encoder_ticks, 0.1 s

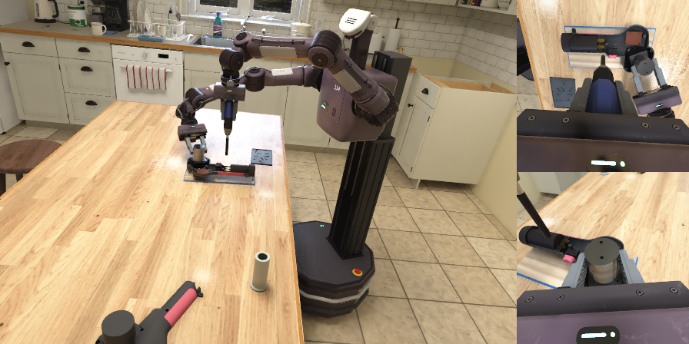R joints 84 18 -105 34 -41 72 -142, 661 -59 93, -10 90 -43, 99 11 -1, 45. L joints 132 -6 -128 64 -71 56 45, 558 -8 250, -1 -1 -100, 94 -34 0, 32. Torso joints 609. Base. Camera 898 1217 725, -32 -82 -48, -94 32 9
3004,2256,854,2436,1580,2862,435,45,3545,1978,586,2772,1240,2682,2559,32,609,0,0,2048

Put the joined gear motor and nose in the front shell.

3004,2260,859,2440,1579,2863,434,35,3547,1980,588,2775,1239,2681,2560,0,610,0,0,2048
